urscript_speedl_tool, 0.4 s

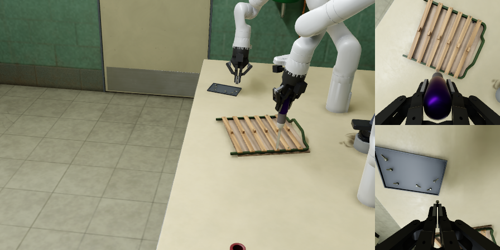R 257 801 1920, -7 96 -28, 98 1 -20, 2. L 359 676 1400, -11 98 18, 86 1 50, 36. Camera 884, 1 48 88, 100 -3 0

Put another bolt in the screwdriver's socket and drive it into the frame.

speedl(in_tool([-0.027, 0.018, 0.003, 0.01, -0.15, -0.68]), a=5) # right
rq_move(255) # right
speedl(in_tool([0.000, 0.000, 0.000, 0.00, 0.00, 0.00]), a=5) # left
rq_move(255) # left
